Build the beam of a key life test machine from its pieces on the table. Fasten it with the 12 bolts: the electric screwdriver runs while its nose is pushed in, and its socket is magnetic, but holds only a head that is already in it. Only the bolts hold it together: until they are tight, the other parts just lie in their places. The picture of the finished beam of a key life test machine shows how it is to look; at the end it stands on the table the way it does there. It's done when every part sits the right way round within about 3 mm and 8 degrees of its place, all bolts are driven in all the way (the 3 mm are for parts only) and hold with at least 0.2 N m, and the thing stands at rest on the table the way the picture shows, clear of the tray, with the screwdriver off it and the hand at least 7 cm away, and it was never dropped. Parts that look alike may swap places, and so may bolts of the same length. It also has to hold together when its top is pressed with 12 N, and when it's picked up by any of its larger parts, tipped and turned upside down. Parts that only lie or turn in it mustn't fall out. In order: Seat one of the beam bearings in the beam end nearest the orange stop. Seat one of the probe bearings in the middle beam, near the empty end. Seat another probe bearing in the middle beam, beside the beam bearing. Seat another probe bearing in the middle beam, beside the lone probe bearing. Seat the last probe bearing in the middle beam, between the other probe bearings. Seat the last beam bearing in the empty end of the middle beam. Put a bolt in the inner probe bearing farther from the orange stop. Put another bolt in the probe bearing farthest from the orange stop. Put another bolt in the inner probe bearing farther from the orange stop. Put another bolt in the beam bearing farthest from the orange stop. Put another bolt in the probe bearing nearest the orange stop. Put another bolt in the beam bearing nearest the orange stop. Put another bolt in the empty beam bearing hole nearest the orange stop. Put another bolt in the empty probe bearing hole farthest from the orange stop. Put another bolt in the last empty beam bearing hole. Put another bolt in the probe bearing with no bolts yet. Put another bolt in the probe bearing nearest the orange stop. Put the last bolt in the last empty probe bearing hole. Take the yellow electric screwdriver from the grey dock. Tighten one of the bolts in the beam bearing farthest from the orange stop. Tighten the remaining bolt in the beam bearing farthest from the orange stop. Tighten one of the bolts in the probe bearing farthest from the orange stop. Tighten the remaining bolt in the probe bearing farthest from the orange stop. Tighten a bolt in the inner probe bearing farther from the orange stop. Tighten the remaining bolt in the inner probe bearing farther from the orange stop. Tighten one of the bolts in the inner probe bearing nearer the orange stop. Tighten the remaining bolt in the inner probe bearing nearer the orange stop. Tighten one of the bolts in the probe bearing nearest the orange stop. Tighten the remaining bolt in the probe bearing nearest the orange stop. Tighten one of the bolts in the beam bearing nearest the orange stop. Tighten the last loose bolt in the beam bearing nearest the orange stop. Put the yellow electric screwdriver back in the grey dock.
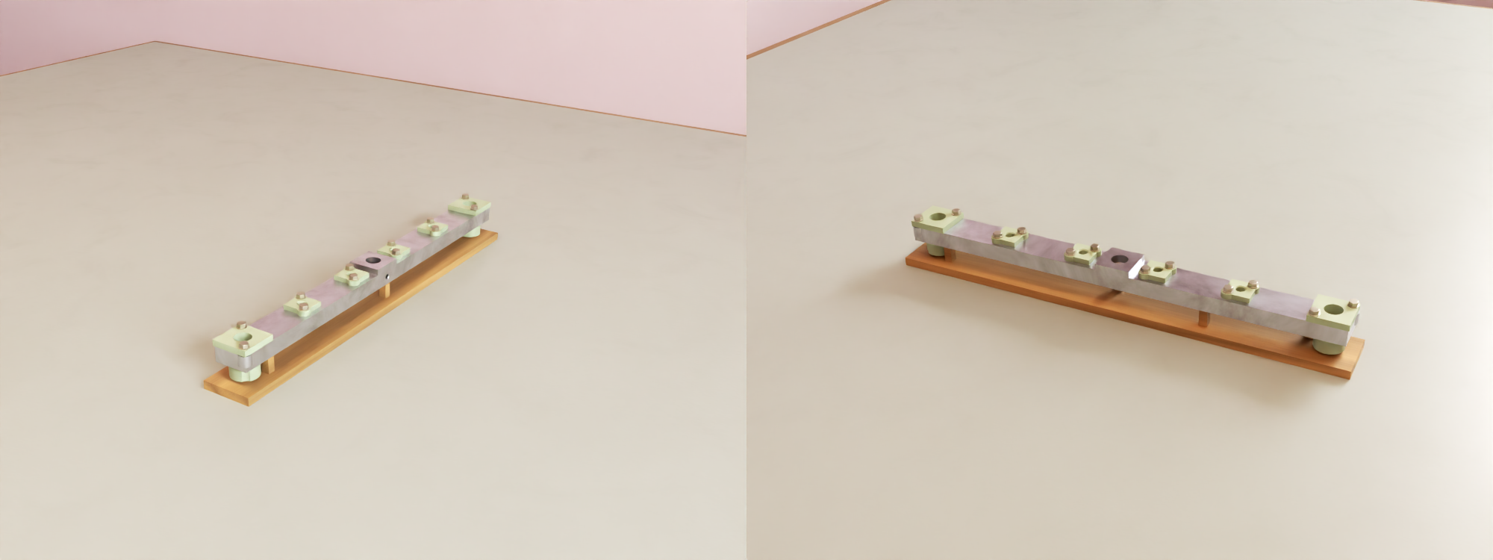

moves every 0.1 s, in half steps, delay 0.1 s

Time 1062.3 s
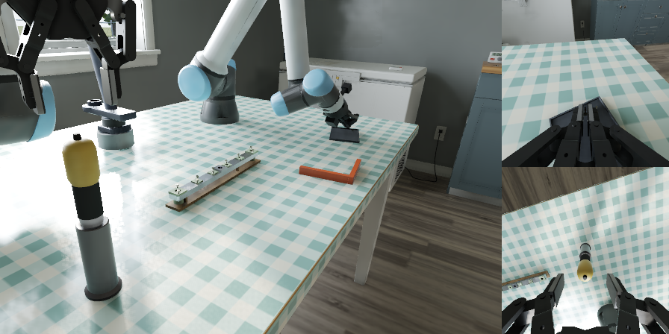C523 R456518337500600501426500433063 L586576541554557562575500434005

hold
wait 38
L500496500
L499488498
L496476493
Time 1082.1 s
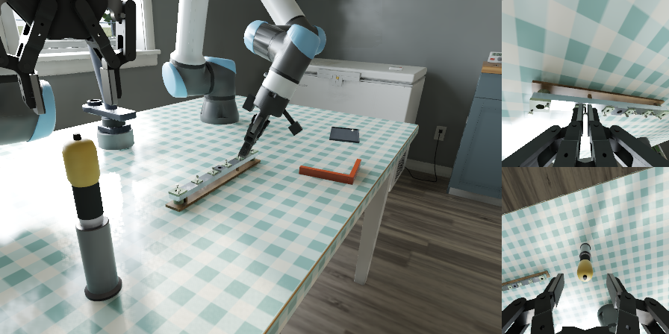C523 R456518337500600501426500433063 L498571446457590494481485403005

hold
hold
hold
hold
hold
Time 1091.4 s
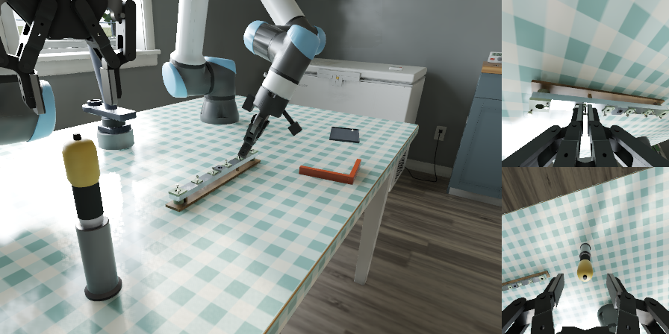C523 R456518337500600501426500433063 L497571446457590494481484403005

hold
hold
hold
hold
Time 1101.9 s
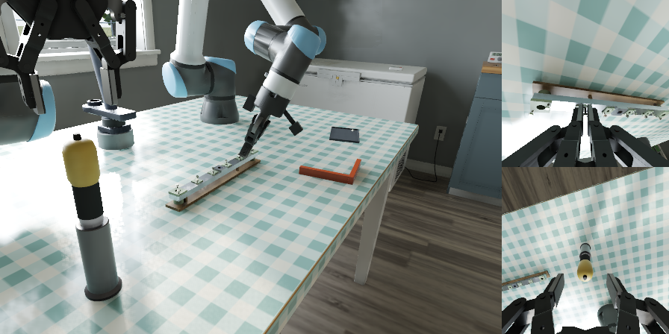C523 R456518337500600501426500433063 L498571447457590494481484403005

L497502502
L498502504
hold
L498502501
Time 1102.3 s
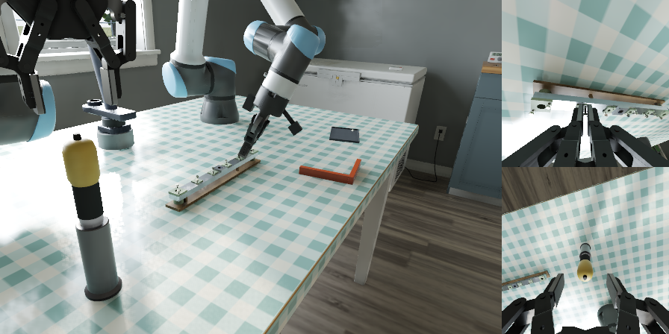C523 R456518337500600501426500433063 L498571447457590494481484403005

hold
L496502500
hold
L496502498
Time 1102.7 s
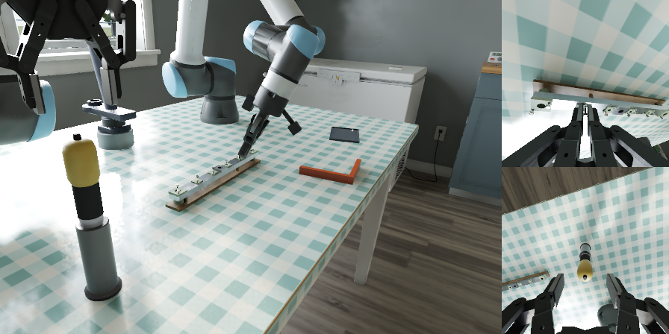C523 R456518337500600501426500433063 L497571447458590494481485403005

hold
L499502498
hold
L501502497
hold
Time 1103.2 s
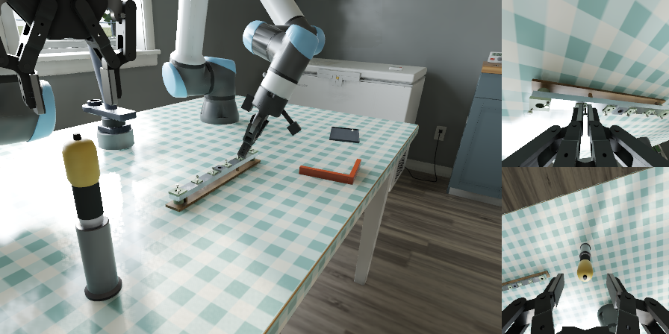C523 R456518337500600501426500433063 L497571447457590494481485403005

L502502496
hold
L502504499
L501504502
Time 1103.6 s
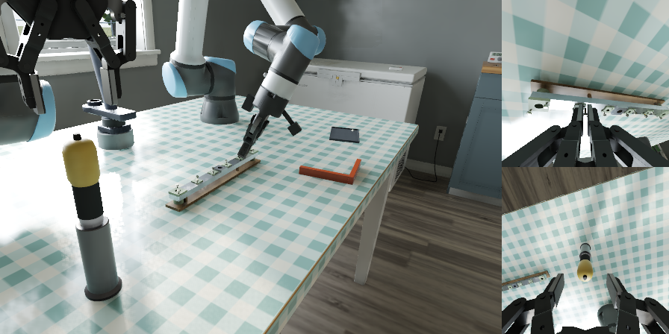C523 R456518337500600501426500433063 L497571446457590494481485403005

L502506503
L502508503
L500500500500500500500
L500500500
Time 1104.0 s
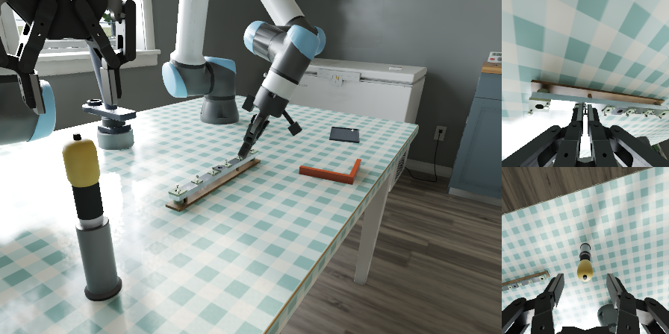C523 R456518337500600501426500433063 L497571447457590494481484403005

hold
hold
hold
hold
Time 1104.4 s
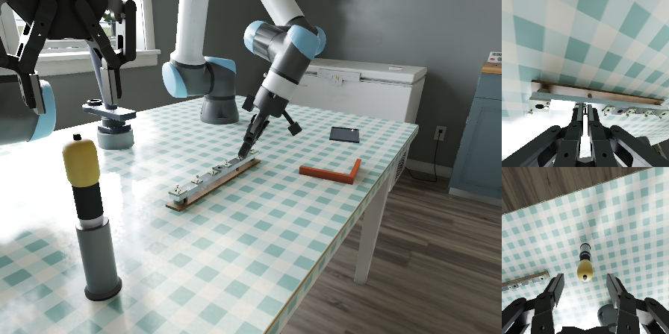C523 R456518337500600501426500433063 L497571447457590494481484403005

hold
hold
hold
hold
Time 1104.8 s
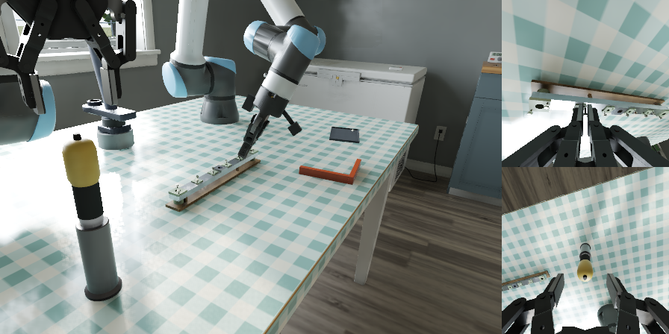C523 R456518337500600501426500433063 L497571447457590494481484403005

hold
hold
hold
hold
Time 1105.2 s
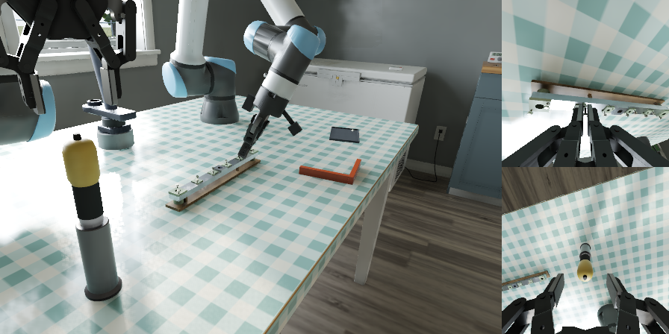C523 R456518337500600501426500433063 L497571447457590494481484403005

hold
hold
hold
hold
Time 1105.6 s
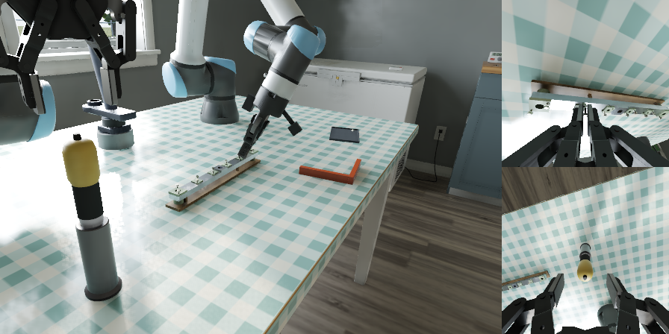C523 R456518337500600501426500433063 L497571447457590494481484403005

hold
hold
hold
hold
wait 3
